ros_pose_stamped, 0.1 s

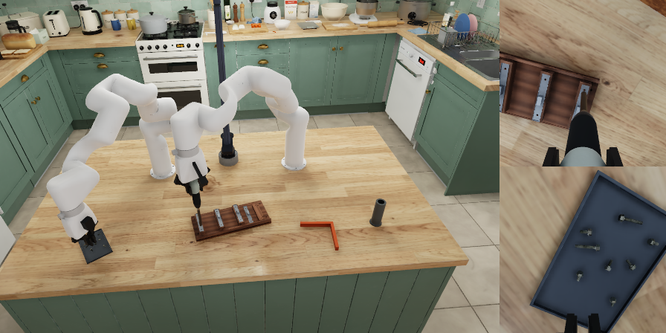R 552 -520 79, 0 6 -100, -86 50 3, 8. L 503 -114 257, 0 1 -100, 49 -87 -1, 34. Camera 1444 44 1028, -80 4 -60, 7 100 -3
right_pose: {position: {x: 0.5520, y: -0.5197, z: 0.0787}, orientation: {x: -0.498, y: 0.867, z: 0.026, w: 0.012}}
right_gripper: {position: 0.0080}
left_pose: {position: {x: 0.5030, y: -0.1138, z: 0.2568}, orientation: {x: -0.968, y: -0.250, z: -0.002, w: 0.007}}
left_gripper: {position: 0.0342}

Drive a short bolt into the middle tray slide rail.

right_pose: {position: {x: 0.5524, y: -0.5239, z: 0.0643}, orientation: {x: -0.422, y: 0.907, z: 0.008, w: 0.008}}
right_gripper: {position: 0.0090}
left_pose: {position: {x: 0.5030, y: -0.1136, z: 0.2578}, orientation: {x: -0.968, y: -0.251, z: -0.002, w: 0.006}}
left_gripper: {position: 0.0002}
